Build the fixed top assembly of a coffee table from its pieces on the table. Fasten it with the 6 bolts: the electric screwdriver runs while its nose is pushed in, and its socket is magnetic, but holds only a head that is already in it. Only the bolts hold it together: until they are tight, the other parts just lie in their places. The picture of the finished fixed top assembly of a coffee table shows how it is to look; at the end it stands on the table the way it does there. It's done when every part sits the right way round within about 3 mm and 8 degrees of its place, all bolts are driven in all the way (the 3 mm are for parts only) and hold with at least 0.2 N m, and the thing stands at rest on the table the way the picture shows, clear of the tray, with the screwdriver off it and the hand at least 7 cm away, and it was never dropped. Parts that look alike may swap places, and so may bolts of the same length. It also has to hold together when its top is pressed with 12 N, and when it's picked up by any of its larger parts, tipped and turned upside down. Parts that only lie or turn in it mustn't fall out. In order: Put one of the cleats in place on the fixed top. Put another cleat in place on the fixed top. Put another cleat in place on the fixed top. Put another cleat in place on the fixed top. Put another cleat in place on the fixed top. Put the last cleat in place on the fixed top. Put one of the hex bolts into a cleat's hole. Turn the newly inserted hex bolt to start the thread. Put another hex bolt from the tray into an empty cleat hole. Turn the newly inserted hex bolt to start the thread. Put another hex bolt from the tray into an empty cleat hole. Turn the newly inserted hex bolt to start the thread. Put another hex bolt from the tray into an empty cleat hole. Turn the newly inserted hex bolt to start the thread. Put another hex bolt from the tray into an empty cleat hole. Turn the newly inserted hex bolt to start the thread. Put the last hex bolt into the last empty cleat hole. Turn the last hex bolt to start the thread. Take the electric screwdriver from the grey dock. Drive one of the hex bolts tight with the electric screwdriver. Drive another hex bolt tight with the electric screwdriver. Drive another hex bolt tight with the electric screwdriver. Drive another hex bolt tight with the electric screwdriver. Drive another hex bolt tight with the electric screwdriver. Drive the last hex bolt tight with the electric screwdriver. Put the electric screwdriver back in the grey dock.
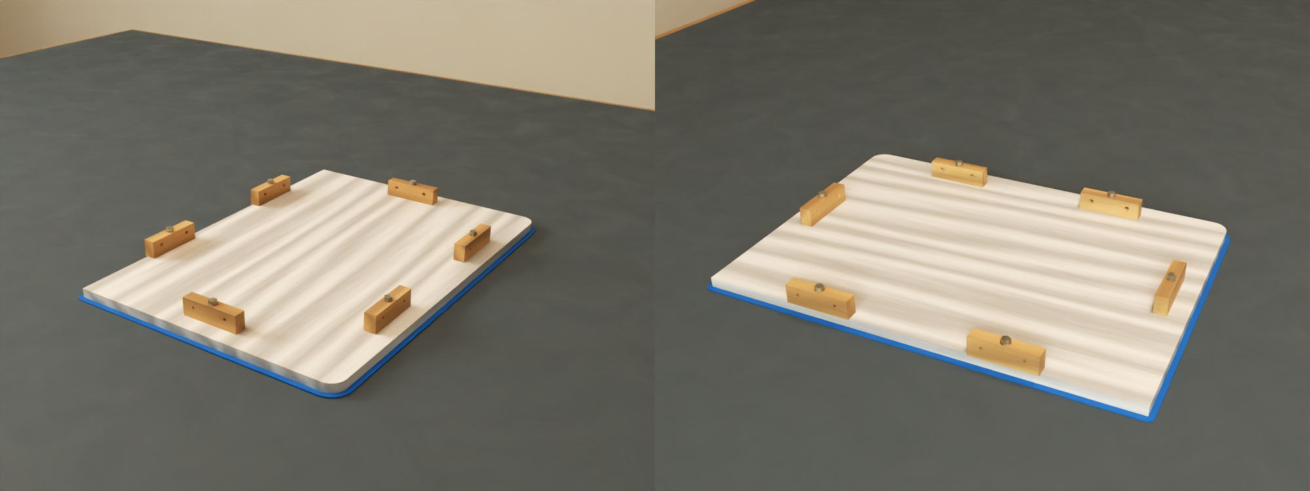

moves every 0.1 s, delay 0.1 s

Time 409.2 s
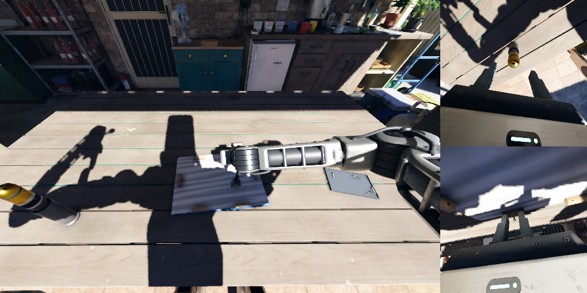C547 R512613344492576564401499489021e585553295 L386562284500600500572500430068e371538221 E501547

R500499501480500498500
R500498502471500496500
R499496502466502496500
R499496501464506497500
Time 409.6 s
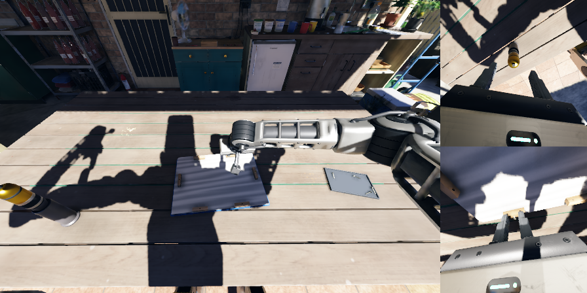C547 R512612345498596526400500492021e579546300 L386562284500600500572500430068e371538221 E501547

R498496499470517500500
R498497498480532502500
R500499499490544502500
R501501499496550501500
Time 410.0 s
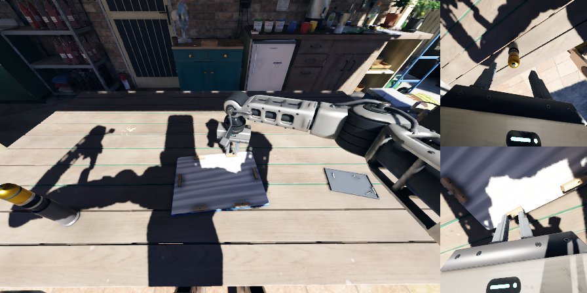C547 R511611345500600501406499534021e569546302 L386562284500600500572500430068e371538221 E501547

R500501499499550500500
R500500500500549499500
R500500501500541500500
R500500501501527500500
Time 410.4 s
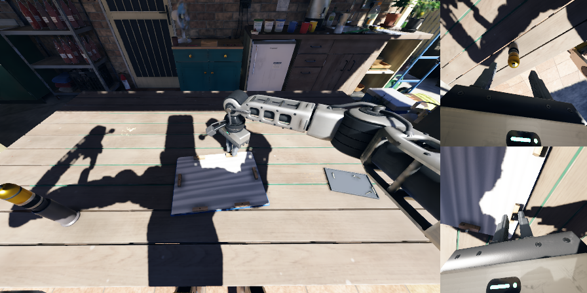C547 R511611345500600500455500589021e569547302 L386562284500600499572500430068e371538221 E501547

R501500501501514500500
R500500500500505500500
hold
hold
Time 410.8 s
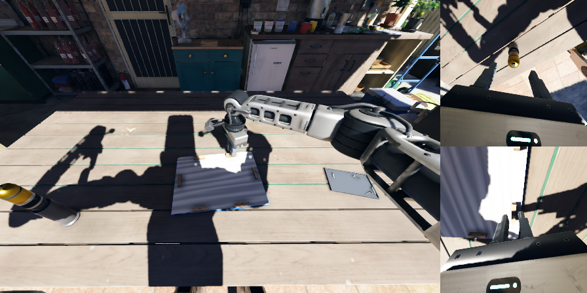C547 R511611345500600500462500593021e569547302 L386562284500600499572500430068e371538221 E501547

hold
hold
hold
hold
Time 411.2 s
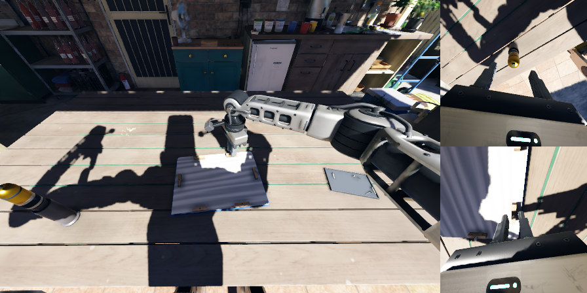C547 R511611345500600500462500593021e569547302 L386562284500600499572500430068e371538221 E501547

hold
hold
hold
hold
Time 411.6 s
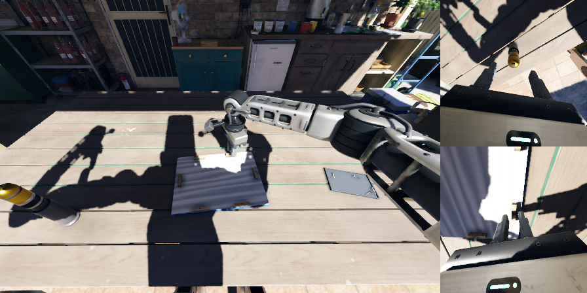C547 R511611345500600500462500592021e569547302 L386562284500600499572500430068e371538221 E501547

hold
hold
hold
hold
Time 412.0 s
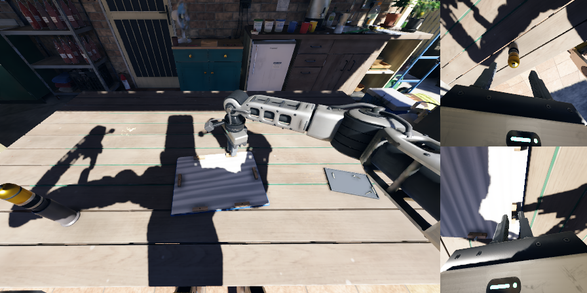C547 R511611345500600500462500592021e569547302 L386562284500600499572500430068e371538221 E501547

hold
hold
hold
hold
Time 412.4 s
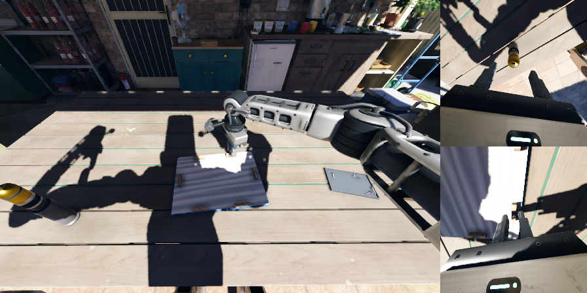C547 R511611345500600500462500592021e569547302 L386562284500600499572500430068e371538221 E501547

hold
hold
hold
hold
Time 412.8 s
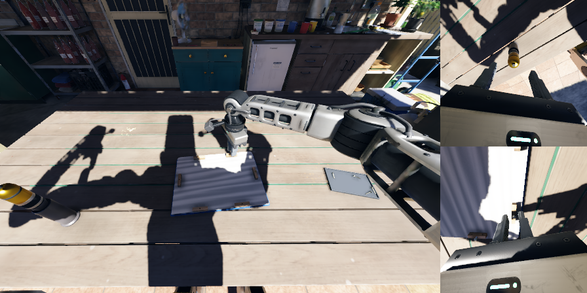C547 R511611345500600500462500592021e569547302 L386562284500600499572500430068e371538221 E501547

hold
hold
hold
hold
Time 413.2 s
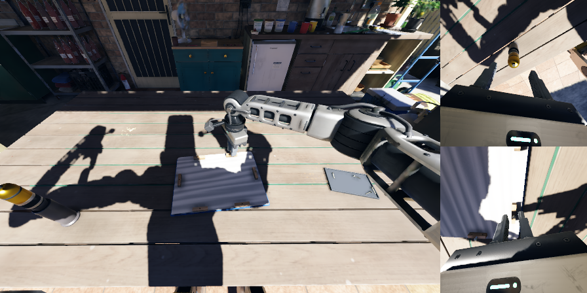C547 R511611345500600500462500592021e569547302 L386562284500600499572500430068e371538221 E501547

hold
hold
hold
hold
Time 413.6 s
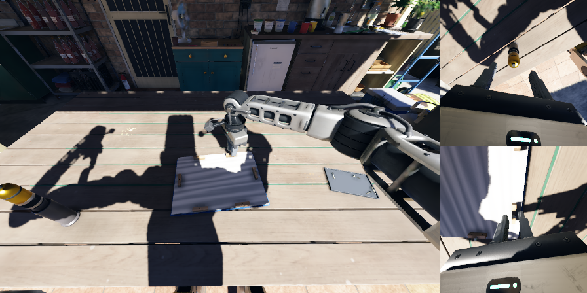C547 R511611345500600500462500592021e569547302 L386562284500600499572500430068e371538221 E501547

hold
hold
hold
hold
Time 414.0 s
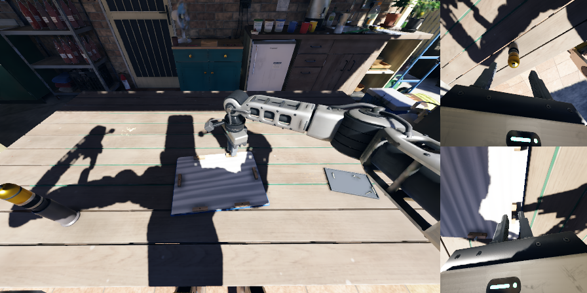C547 R511611345500600500462500592021e569547302 L386562284500600499572500430068e371538221 E501547

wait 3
R500500500500500500495
R501501500
R501502500
hold
R500501500
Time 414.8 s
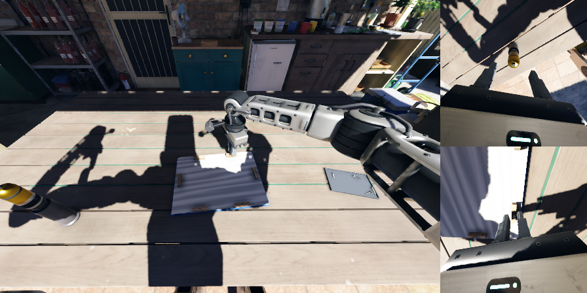C547 R511612345500600500462500592016e569548302 L386562284500600499572500430068e371538221 E501547

R500501500500500500484
hold
R500500500500502500500
R500501500500518500500
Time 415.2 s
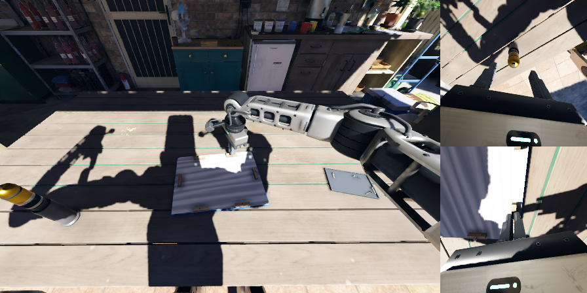C547 R511612345500600500463500593005e569548302 L386562284500600500572500430068e371538221 E501547

R500501500500538500500
R500501500500549500500
R500501500500552500500
R500501500500552500500
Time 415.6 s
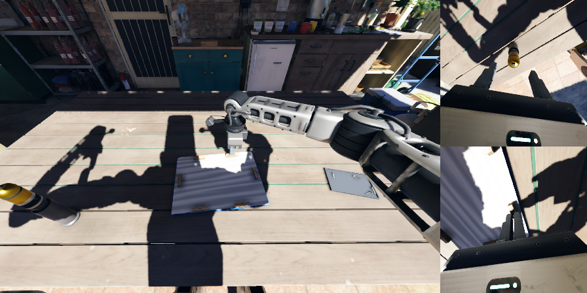C547 R511612345500600500518500598005e569549301 L386562284500600500572500430068e371538221 E501547

R500501501500552500500
R500501501500552500500
R500501501500552500500
R500501501501552500500
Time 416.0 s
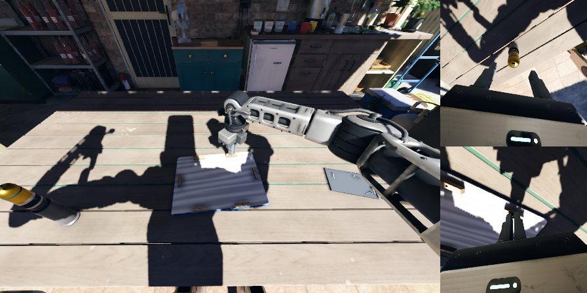C547 R511612345500600499582501557005e568551301 L386562284500600500572500430068e371538221 E501547

R500501500501552500500
R500501500500552500500
R500501500500552500500
R500501500500552499500
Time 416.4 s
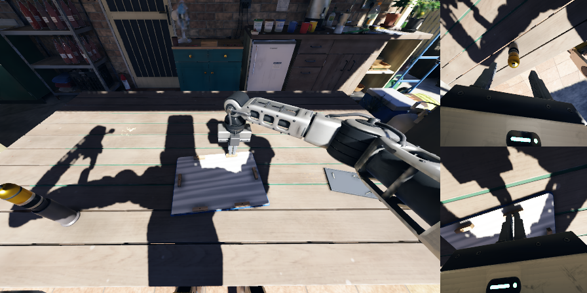C547 R511612344499600500598501482005e568553300 L386562284500600500572500430068e371538221 E501547

R500501501500552499500
R501501501500552500500
R501501501500552500500
R501501500500552500500
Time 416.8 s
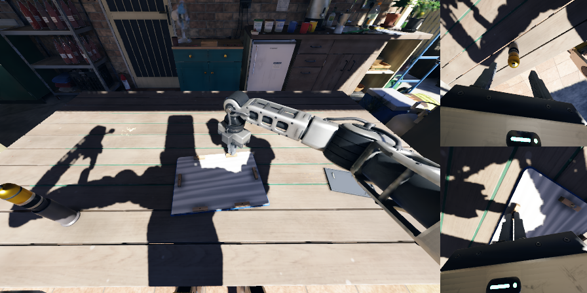C547 R511612345499600500557500418005e568556299 L386562284500600500572500430068e371538221 E501547

R501501500500550499500e496509496
R501501500500536499500
R501501500500519499514
R501501501500507499505
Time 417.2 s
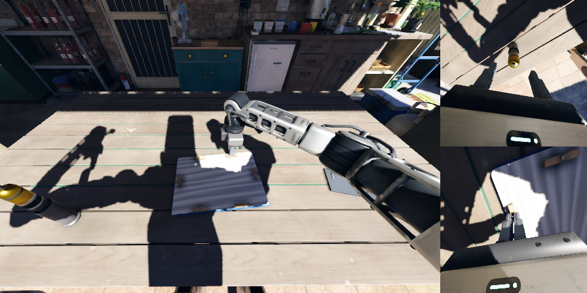C547 R511613345499600500498500400006e567559298 L386563284500600500572500430068e371538221 E501547

hold
R499499500
hold
hold
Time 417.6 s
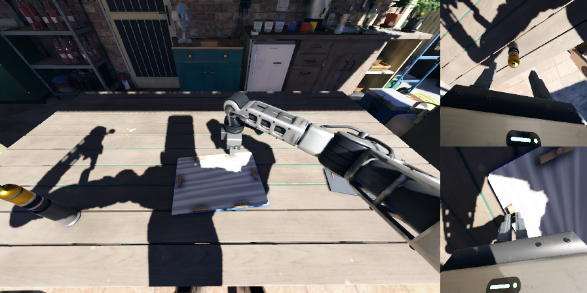C547 R511613345500600500495500400009e566559298 L386563284500600499572500430068e371538221 E501547

R500500500500499500505
R500500500500483500500
R500500500500462501500
R500499500500451501500
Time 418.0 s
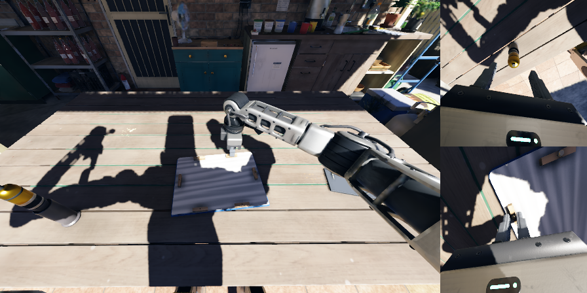C547 R511613345500600500514500401014e567558299 L386563284500600500572500430068e371538221 E501547

R500499500500449500500
R500500500500449500500
R500500500500449500500
R500500500500449500500
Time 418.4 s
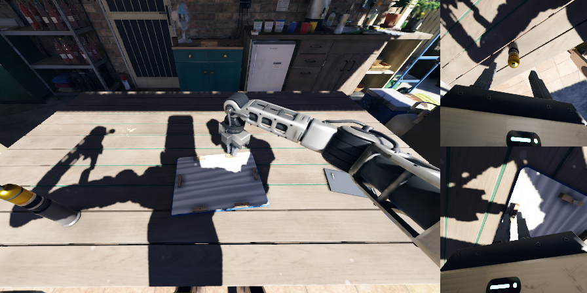C547 R511613345500600500584500446014e568555300 L386563284500600500572500430068e371538221 E501547

R500500499500449500500
R500500500500449500500
R500500500500449500500
R500500500500449500500
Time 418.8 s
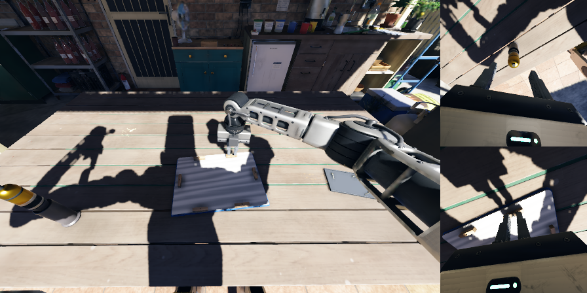C547 R511613345500600500598500520014e568552301 L386563284500600500572500430068e371538221 E501547

R500499500500449501500
R500500500500449501500
R500500500500449500500
R500500500500449500500
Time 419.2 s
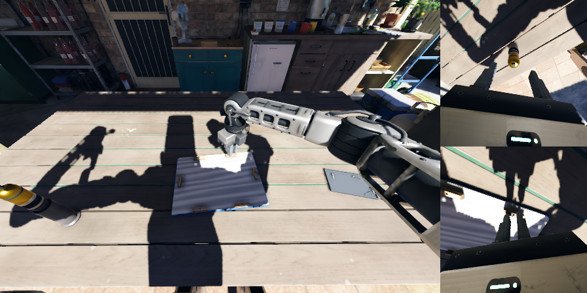C547 R511613344500600500564500577014e569550301 L386563284500600500572500430068e371538221 E501547

R499499501500449500500
R500500500500449500500
R500500500500449500500
R501500501500449500500
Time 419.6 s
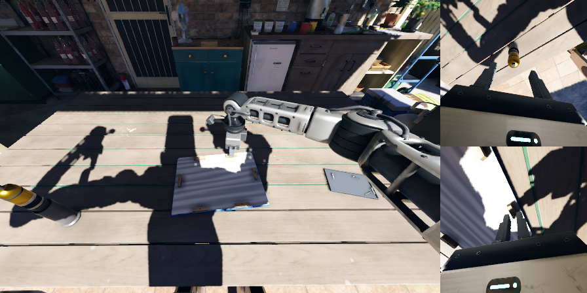C547 R511613344500600500492500600014e569548302 L386563284500600499572500430068e371538221 E501547

R500500501500449500500
R500500500500449500500
R500500499500449500500
R500500500500449500500
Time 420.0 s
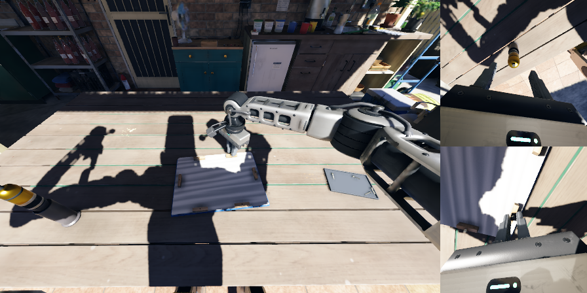C547 R511613345500600500424500565014e569547302 L386563284500600499572500430068e371538221 E501547

R500500500500449500500
R500500500500449500500
R500500500500449500500
R500500500500449500500
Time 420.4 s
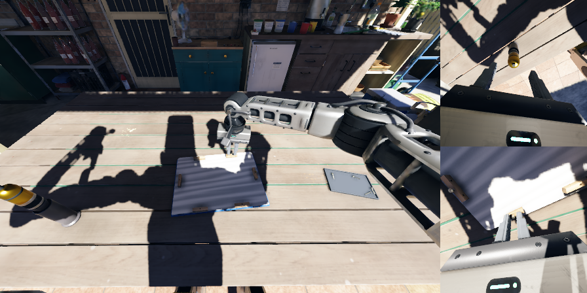C547 R511613345500600500400500494014e569545302 L386563284500600500572500430068e371538221 E501547

R500500500500450500500
R500500500500464500500
R500500500500482500500
R500500500500494500500
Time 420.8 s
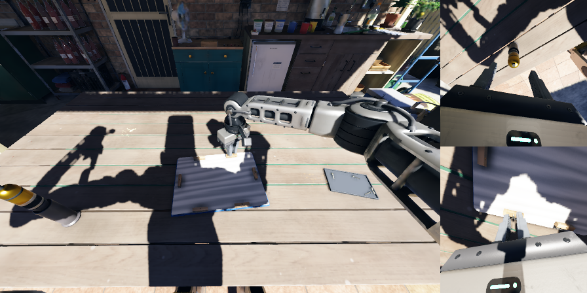C547 R511613345499600500423500436014e569544303 L386563284500600500572500430068e371538221 E501547

hold
hold
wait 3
R500500500500500500486
hold
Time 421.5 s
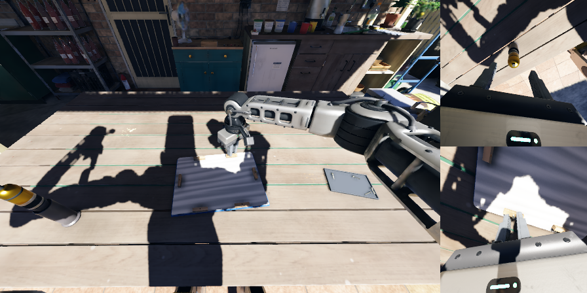C547 R511613345499600500423500436014e569544303 L386563284500600500572500430068e371538221 E501547

hold
hold
R500500500500502500500
R500501500500520500500
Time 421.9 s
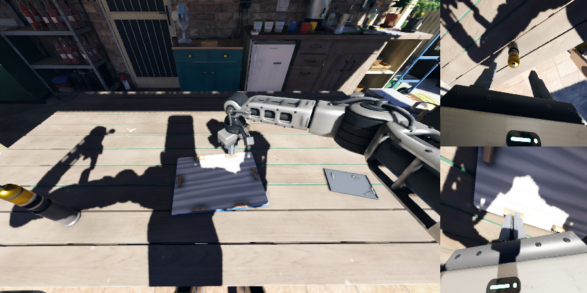C547 R511613345499600500423500436005e569544303 L386563284500600500572500430068e371538221 E501547

R500501500500542500500
R500501500500552500500
R500501500500554500500
R500501500500554500500
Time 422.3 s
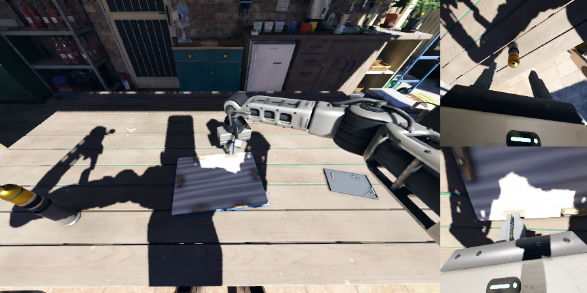C547 R511613345500600500400500492005e569545302 L386563284500600500572500430068e371538221 E501547

R500501501500554500500
R500501501500555500500
R500501501500555500500
R500501500500554500500
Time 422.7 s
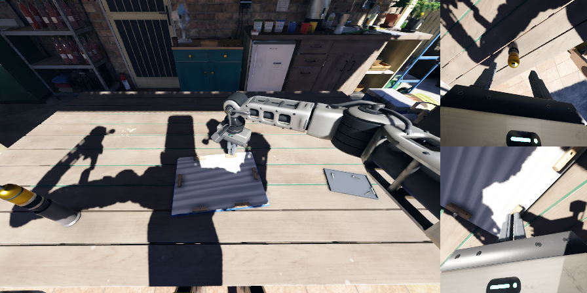C547 R511613345500600500427500568005e568547302 L386563284500600500572500430068e371538221 E501547

R500501500500554500500e501508498
R500501500501555500500
R500501501501555500500
R500501501500554500500
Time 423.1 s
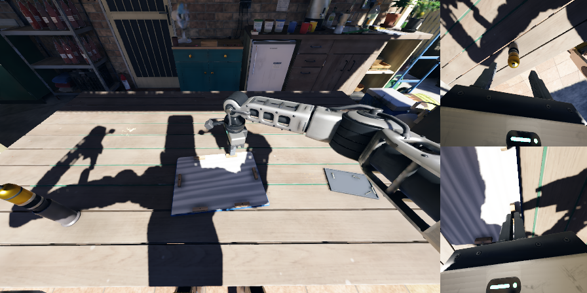C547 R511612345500600500500500600005e568549302 L386562284500600499572500430068e371538221 E501547

R500501500500554500500
R500501500501555500500
R500501500501555500500
R500501500500554501500
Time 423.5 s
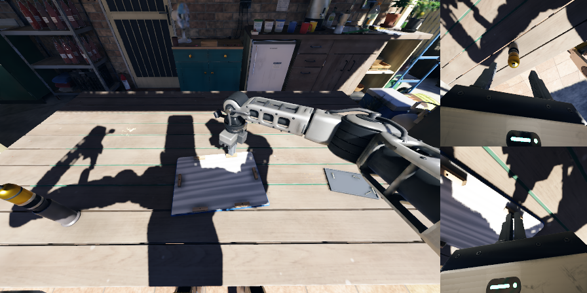C547 R511612345500600500574500568005e568551301 L386562284500600500572500430068e371538221 E501547

R500501500500554501500
R500501500500554500500
R500501500500554500500
R500501500500555500500
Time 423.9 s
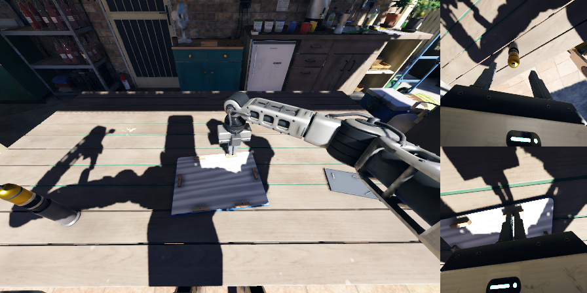C547 R511612345500600500598500482005e568553300 L386562284500600500572500430068e371538221 E501547

R500501500500555500500
R500501501500554500500
R500501501500554500500
R500501500500555500500
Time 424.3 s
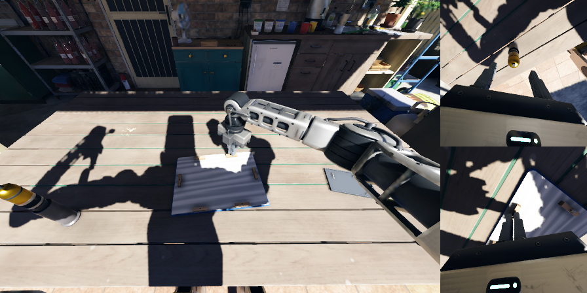C547 R511613345499600500554500416005e568556299 L386562284500600500572500430068e371538221 E501547

R500501500500552499500
R500501500500534499500
R500501500500513500500
hold
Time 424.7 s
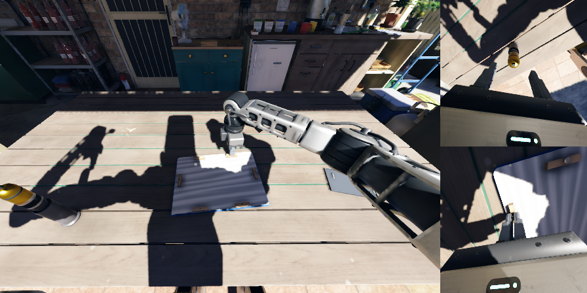C547 R511613345500600500506500400005e567557299 L386562284500600500572500430068e371538221 E501547

hold
hold
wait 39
R500501500500500500514
R500501500500500500505
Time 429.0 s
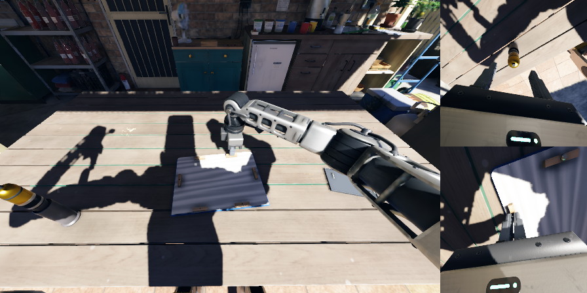C547 R511613345500600500505500400019e567558299 L386562284500600500572500430068e371538221 E501547

hold
hold
R500500500500500500505
hold
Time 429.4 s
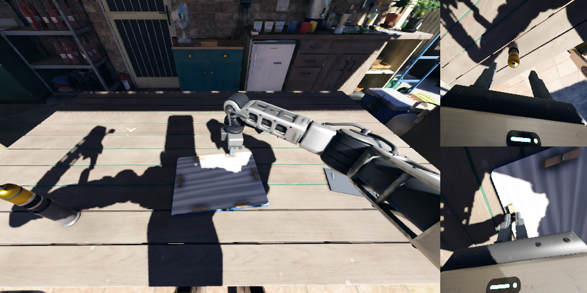C547 R511613345500600500505500400011e567558299 L386562284500600499572500430068e371538221 E501547

hold
hold
R500498500
R501494500500499500500
R503491499500497501500
